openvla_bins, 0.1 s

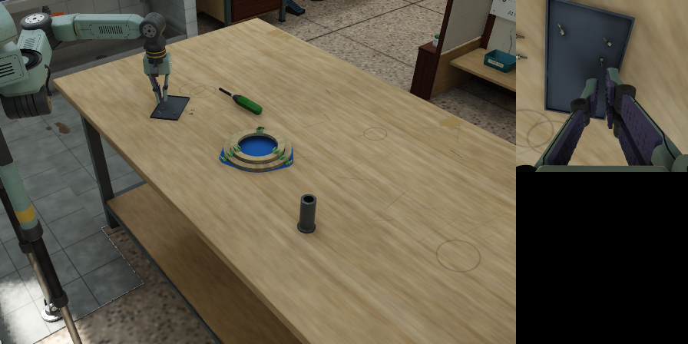R -328 -260 1746, 0 78 62, -100 2 -2, 9. Base. Camera 927, 0 -78 -62

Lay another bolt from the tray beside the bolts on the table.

128 134 127 128 129 129 20 128 128 128
